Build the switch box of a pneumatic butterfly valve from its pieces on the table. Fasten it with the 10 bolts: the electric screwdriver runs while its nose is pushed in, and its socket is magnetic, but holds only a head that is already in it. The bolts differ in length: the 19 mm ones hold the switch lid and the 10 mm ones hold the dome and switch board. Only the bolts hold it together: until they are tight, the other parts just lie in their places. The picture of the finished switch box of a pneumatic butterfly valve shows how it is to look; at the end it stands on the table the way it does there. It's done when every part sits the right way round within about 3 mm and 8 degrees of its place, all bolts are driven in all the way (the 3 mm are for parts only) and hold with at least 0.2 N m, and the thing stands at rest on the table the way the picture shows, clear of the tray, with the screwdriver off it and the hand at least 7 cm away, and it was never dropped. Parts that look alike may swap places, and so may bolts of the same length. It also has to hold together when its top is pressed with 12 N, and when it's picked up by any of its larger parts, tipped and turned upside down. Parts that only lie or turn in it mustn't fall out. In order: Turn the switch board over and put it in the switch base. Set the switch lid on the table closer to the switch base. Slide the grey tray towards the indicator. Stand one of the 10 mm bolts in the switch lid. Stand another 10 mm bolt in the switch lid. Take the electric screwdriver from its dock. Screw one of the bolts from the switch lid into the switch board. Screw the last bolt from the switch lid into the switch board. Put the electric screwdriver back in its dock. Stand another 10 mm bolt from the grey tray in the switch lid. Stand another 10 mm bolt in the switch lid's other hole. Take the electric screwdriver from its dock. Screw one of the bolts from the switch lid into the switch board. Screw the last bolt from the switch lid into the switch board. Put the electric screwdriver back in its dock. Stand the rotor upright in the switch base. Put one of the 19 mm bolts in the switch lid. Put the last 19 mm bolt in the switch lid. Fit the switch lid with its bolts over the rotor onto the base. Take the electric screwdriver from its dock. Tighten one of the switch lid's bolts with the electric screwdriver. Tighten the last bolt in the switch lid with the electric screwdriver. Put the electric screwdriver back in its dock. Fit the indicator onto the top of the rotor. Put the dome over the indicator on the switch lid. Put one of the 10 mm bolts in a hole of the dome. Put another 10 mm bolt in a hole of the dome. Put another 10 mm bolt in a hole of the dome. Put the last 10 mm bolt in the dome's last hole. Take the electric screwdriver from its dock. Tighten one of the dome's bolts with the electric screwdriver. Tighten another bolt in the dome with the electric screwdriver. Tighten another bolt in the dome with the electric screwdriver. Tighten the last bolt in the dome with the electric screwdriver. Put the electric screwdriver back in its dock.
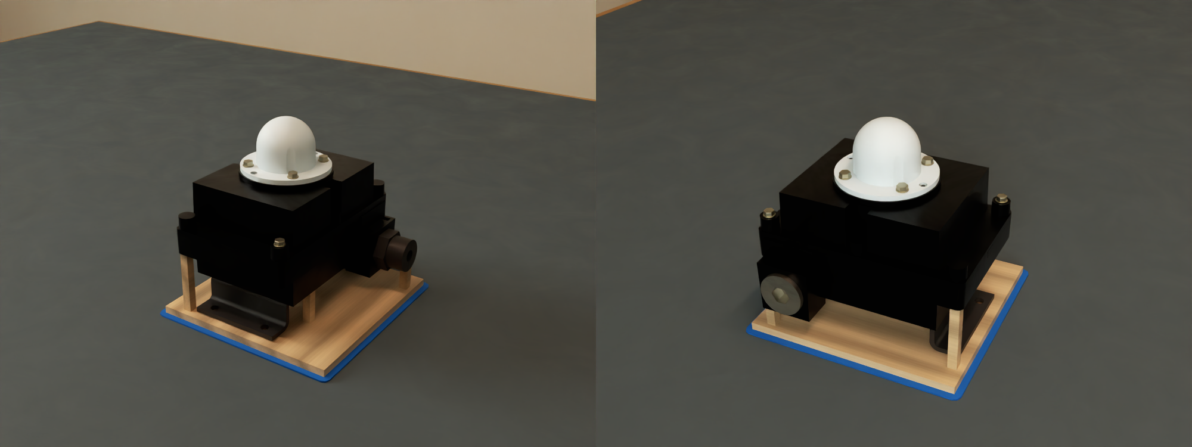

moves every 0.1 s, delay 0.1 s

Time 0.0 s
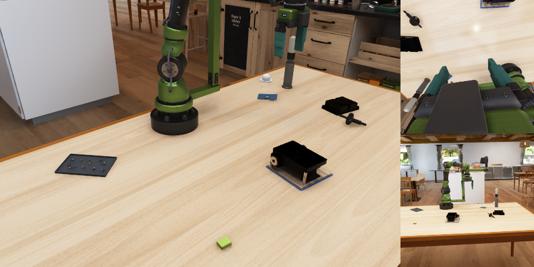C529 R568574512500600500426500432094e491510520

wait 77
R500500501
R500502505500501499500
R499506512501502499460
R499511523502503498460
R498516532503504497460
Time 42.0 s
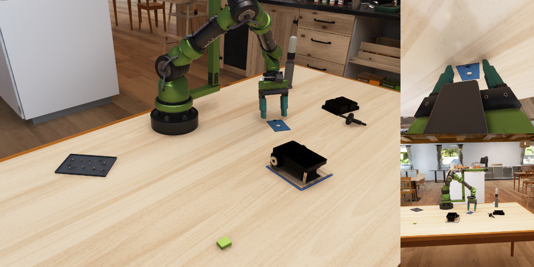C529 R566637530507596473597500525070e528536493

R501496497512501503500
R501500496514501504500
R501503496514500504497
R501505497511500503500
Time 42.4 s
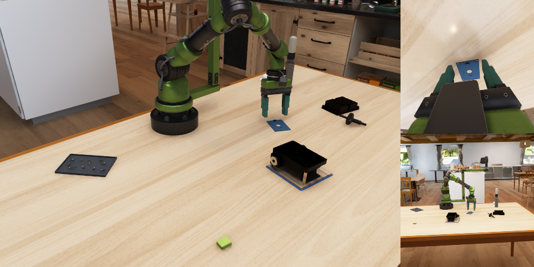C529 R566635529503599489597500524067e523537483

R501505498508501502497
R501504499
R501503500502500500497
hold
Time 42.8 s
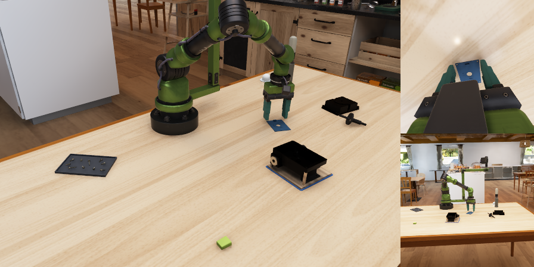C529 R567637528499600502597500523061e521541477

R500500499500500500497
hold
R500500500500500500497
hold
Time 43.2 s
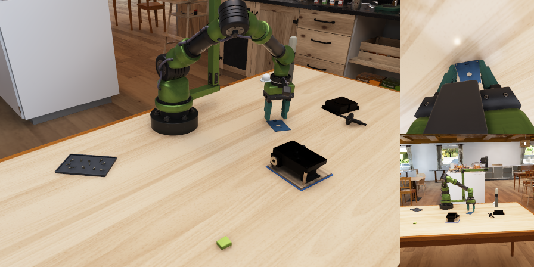C529 R567637528500600502597500523055e521542476

R500500500500500500497
hold
R500501500500500500495
R500502500
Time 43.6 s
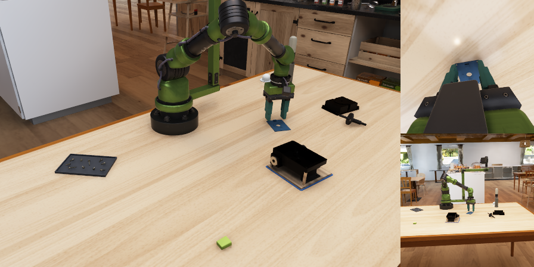C529 R567637528500600502597500523049e521542476

R500504500499500500495
R499505500
R499505500500500500495
R500503500
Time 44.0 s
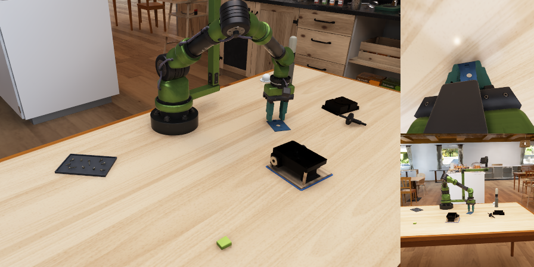C529 R567639527500600501597500523039e522542477

R500502500500500500495
R500502500
R500501500500500500495
hold
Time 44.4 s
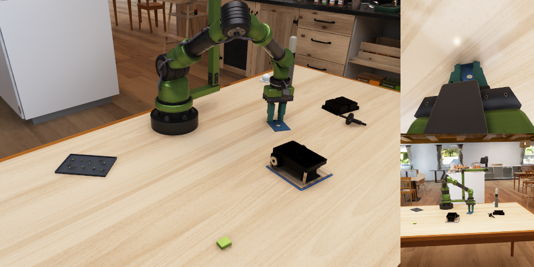C529 R567640527500600502597500523029e522543477

R500500500500500500495
hold
R500500500500500500495
hold
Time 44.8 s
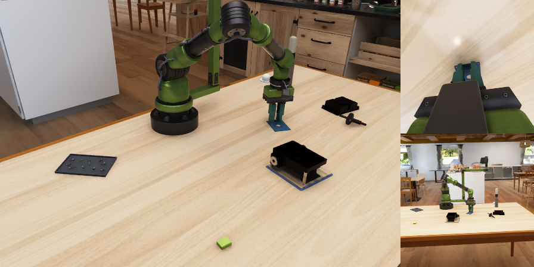C529 R567640527500600502597500523019e522543477

R500500500500500500496
hold
R500500500500500500497
hold
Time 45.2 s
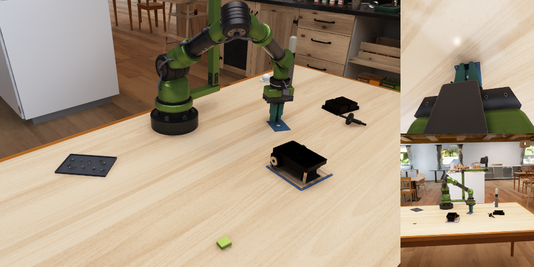C529 R567640528500600502597500523010e522543477

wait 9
R500499500
R500496500
R500492499
R500486496
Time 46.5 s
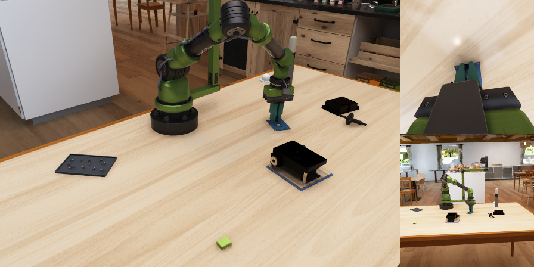C529 R567639527500600502597500523010e522542477

R499481491500499500500
R498477481500497500500e479490491
R497477471500495500500
R498479461500494500500
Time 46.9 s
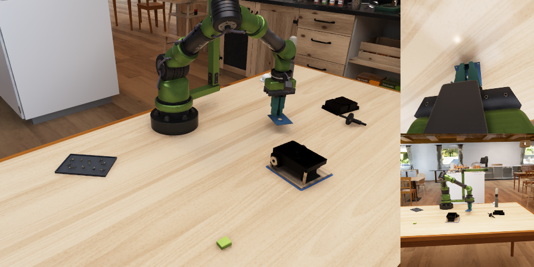C529 R566630521500600502597500526010e516539475

R498482454500493500500
R497485451500493500500
R497487450499493500500e473499488
R497489448499492500500
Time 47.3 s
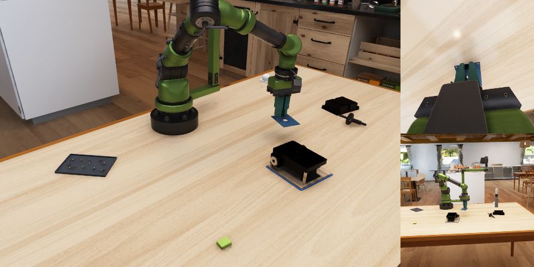C529 R565623502500600502593499536010e503535469

R497492448500492500500
R497494447500492500500
R497496447499492500500
R497501448499493500500
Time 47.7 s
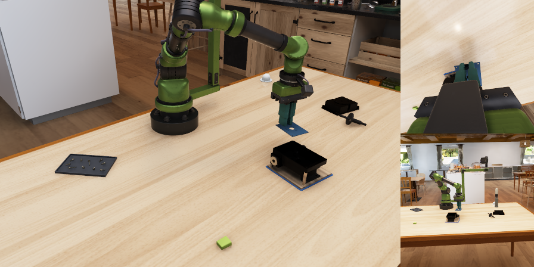C529 R564619479500600501589499546010e493536464

R498505451499493500500e493512489
R498508459499494500500
R499509468499495500500
R500509480500497500500
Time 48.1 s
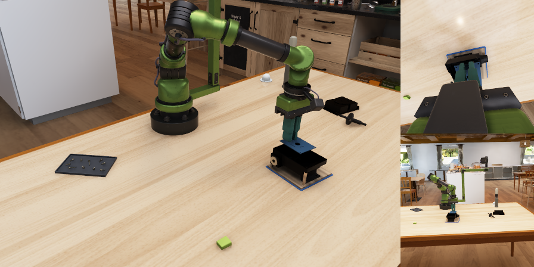C529 R564622459500600501584500555010e489540460

R500507489500498500500
R500504496
R500502499
hold
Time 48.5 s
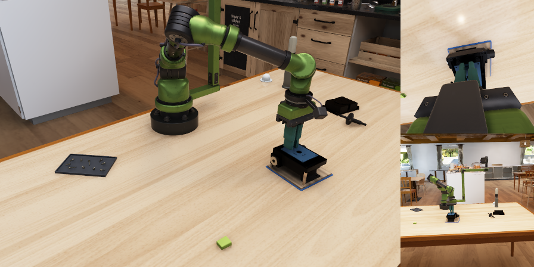C529 R564624455500600501582500557010e490543458

hold
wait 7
R501501500
hold
R500502500
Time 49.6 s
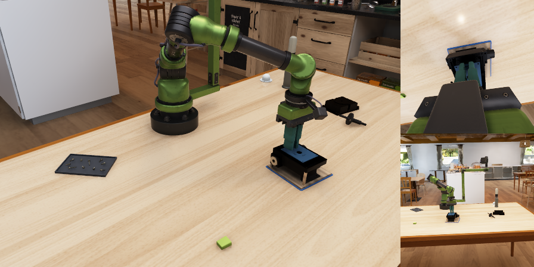C529 R564625455500600501582500557010e490543458

R499503500
R499506500
R500508500
R501508501
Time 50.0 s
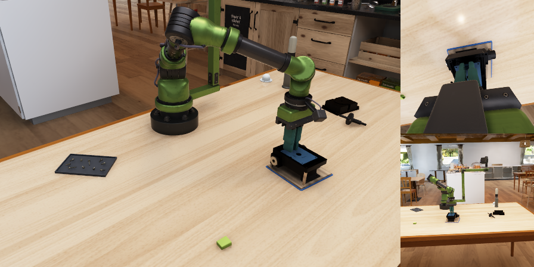C529 R564627455500600501582500557010e490543458

R501507500
R500505500
R500503500
R500502500
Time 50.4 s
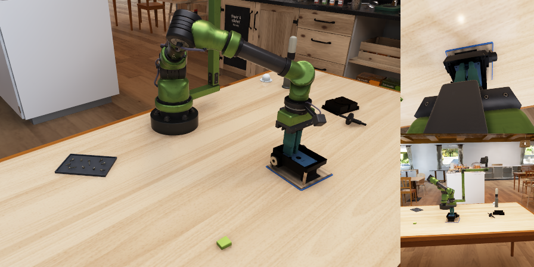C529 R564629455500600501582500557010e491545457

R500502500
hold
R499501499
hold
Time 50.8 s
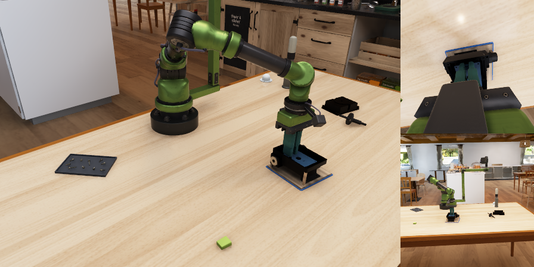C529 R564630455500600500582500557010e491545457

hold
R500500499
R501500499
R501500500
hold
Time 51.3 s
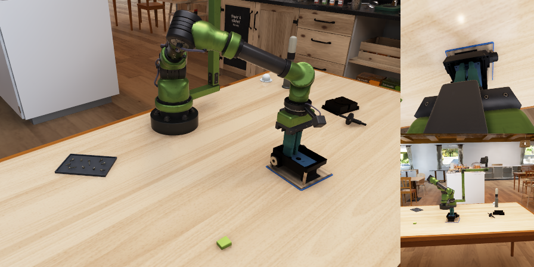C529 R564630455500600501582500557010e491545457

R500500501
hold
hold
R500501500
hold
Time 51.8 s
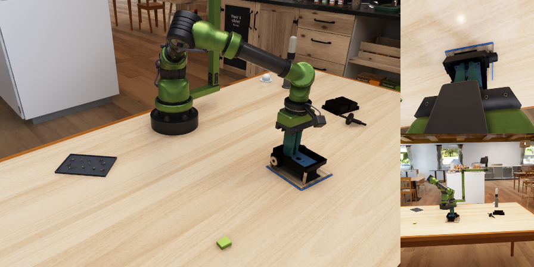C529 R564630455500600501582500557010e491545457

hold
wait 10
R500501500
R500502500501500501500
R499502500
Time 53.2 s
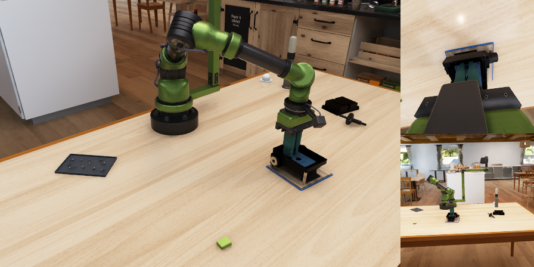C529 R564630455500600501582500557010e491545457

R500502500
R500502500
hold
hold
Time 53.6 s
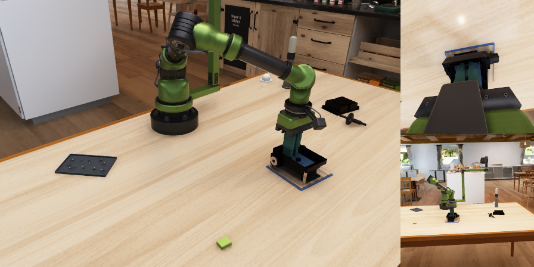C529 R564631455499600501582500557010e492546457

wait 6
R500500500500500500508
hold
hold
hold
hold
hold
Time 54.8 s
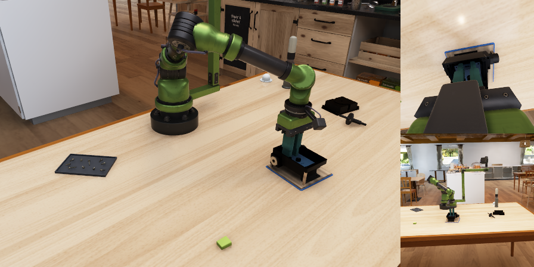C529 R564631455499600501582500557018e492546457

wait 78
R500499500
R500496500
R500491500
R501484500e497495503
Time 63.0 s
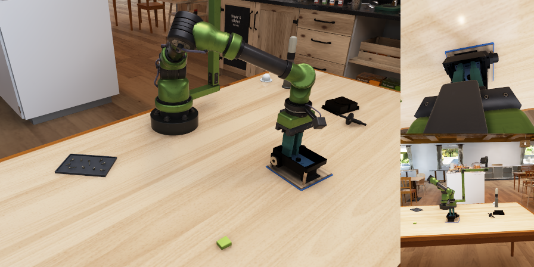C529 R564630455499600501582500557018e492546457

R504480504500502500500
R508481510500505499500
R514484519501509499500
R520489528501513499500
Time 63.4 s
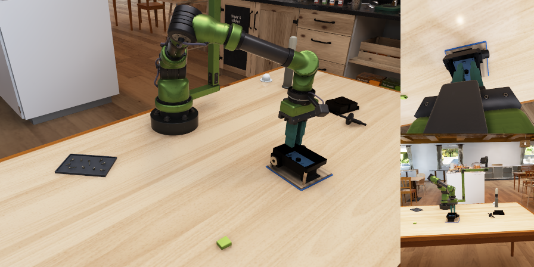C529 R566622458500600501585499552018e491543459

R525493535501516498540e519499507
R527496538501517498540
R528498539502518498540
R528498539502519498540
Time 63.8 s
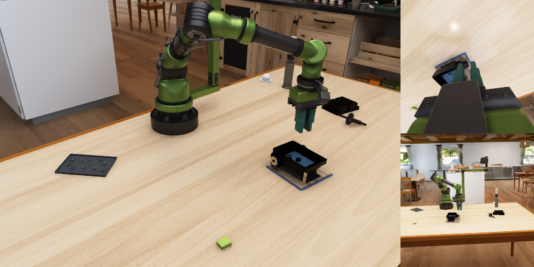C529 R577619473503600503595496531018e499541462

R528499539502519498540e525504510
R529500540503519498540
R530501540503519498540
R530502540503518498537
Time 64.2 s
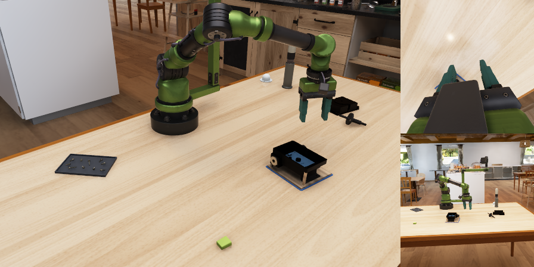C529 R589619491507600505600493503058e511543467

R530503539503518498500e528508516
R529503539503519498500
R528503540503519498500
R528503540503518498500
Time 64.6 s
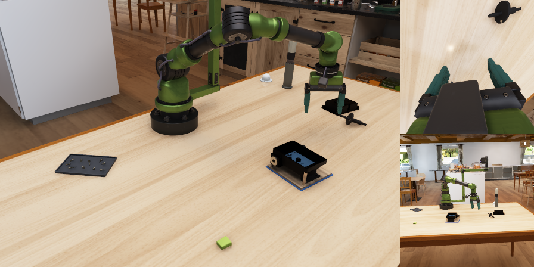C529 R602620508511599507596491475094e523545475

R529503540504518498500e526513522
R528504539504518499500
R528505539504518499500
R529506540504519498500
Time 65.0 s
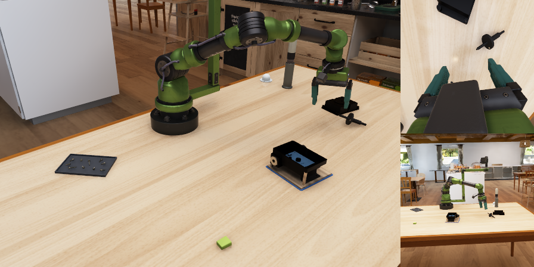C529 R614622525514599509586492450094e535550486

R530506540505519498500
R529506540505518499500
R528507540505518499500e520522535
R526509539505517499500
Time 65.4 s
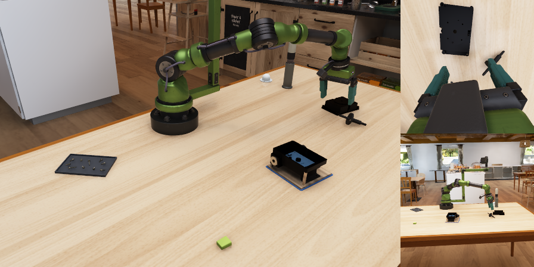C529 R626625543518598511569496427094e545557500

R524509535504515499500
R521508528503512499500
R516508519503509499500
R509507509502505499500
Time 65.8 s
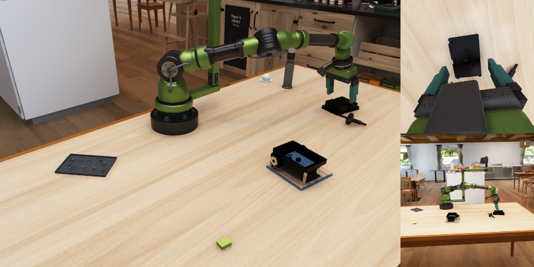C529 R635629557521597513552500415094e551567517

R504505503
R502502501500501499500
hold
R500500499500500500500
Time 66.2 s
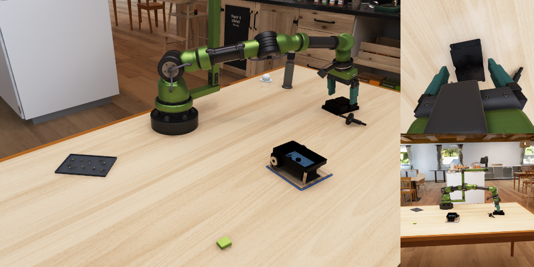C529 R637630559523597513549500413094e552570521

hold
hold
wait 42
R500503500
R500508500
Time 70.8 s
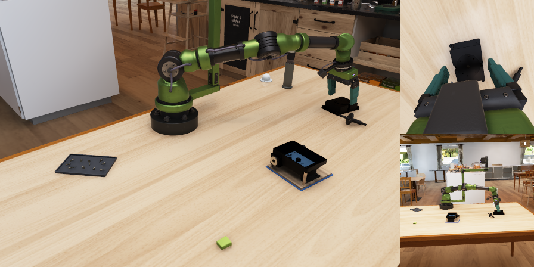C529 R637630558522597513549500413094e552570521

R501513500
R501516499
R501513499
R501509499
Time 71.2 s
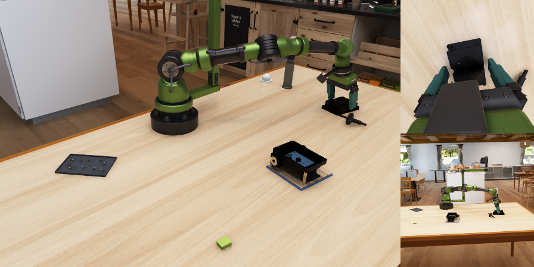C529 R637636558522597513549500413094e553572521

hold
R500501501
R500499500500500500460
R500499500500500500460
R500500500500500500460
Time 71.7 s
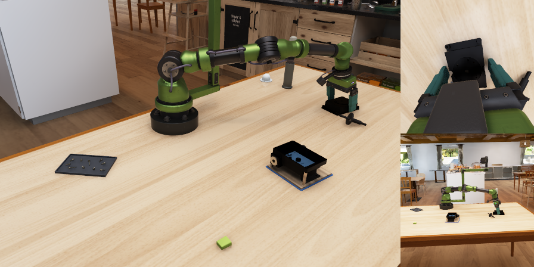C529 R637638558522597513549501413094e553574521

R500500500500500500460
R500500500500500500460
R500501500500500500490
R500501500500500500490
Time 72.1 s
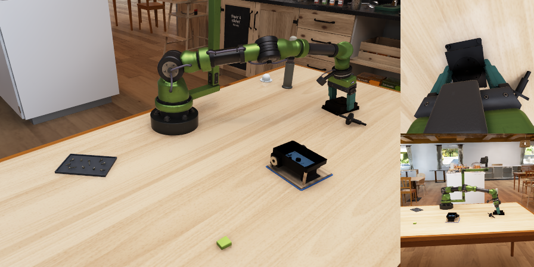C529 R637637558522597513549500413075e553574521

R500501500500500500490
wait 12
R500500500
R500498500
R500495500
R497489498499500501500
R492484495499500502500
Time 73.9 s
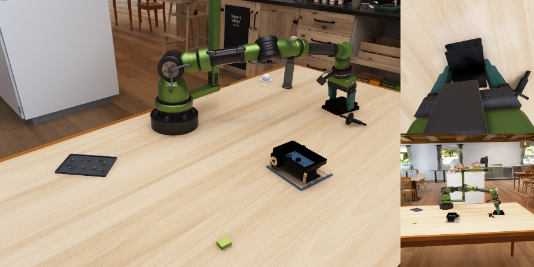C529 R637637558522597513549500413075e553573521

R483482488498500504500
R474483481497500506500e492477475
R464488475495500508500
R457492472495500510500
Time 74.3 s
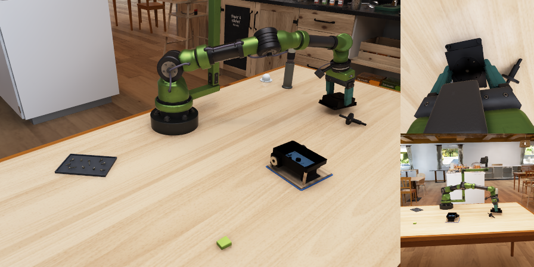C529 R630630553517598510549500413075e551565514

R453495471495500510500
R452497470495500509500e480475468
R453499470497500506500
R454500471498500504500
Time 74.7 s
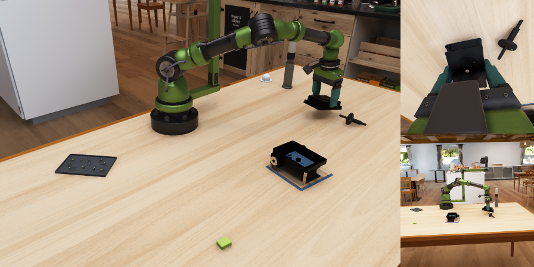C529 R611628541505600502549500413075e543553501

R455501470
R456501470501500499500e465480465
R456503470503500496500
R456504470504500494500
